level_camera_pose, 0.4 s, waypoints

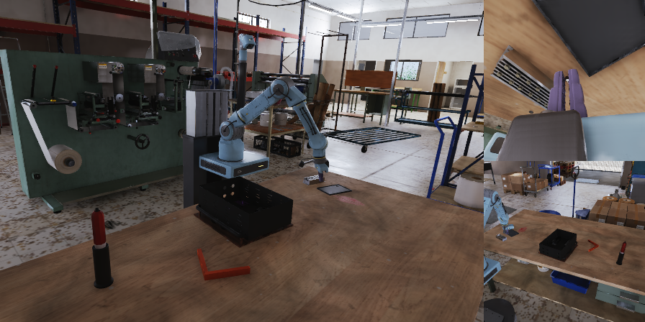R 432 514 1517, 18 98 0, 2 0 -100, 6. Base. Camera 559, 1 28 96, 100 -4 0
R608629629518598500502500400006 B500500500

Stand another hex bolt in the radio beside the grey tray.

R604628635529595509528500404004
